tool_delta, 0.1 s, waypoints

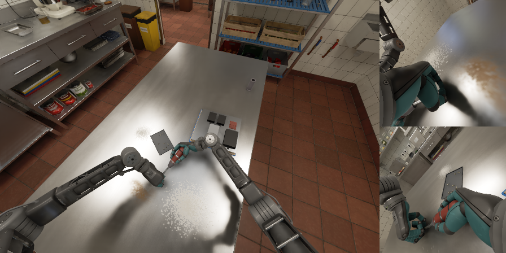R -79 671 208, -62 30 -73, -63 37 69, 27, tips 16 24 124, 24 65 125, 7 66 126, -10 43 55. L -162 718 111, 11 99 9, -75 2 66, 0, tips 17 -40 106, 19 -52 108, 6 -45 63, -10 -43 56. Base. Head 1 58. Camera 1477, 0 85 52, 100 0 0

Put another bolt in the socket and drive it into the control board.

R501499503500500500486t503531489i498484495m499485494r500499500 L500500500500500499501t500494497i501506496m500501501r500500500 B500500500 E503501
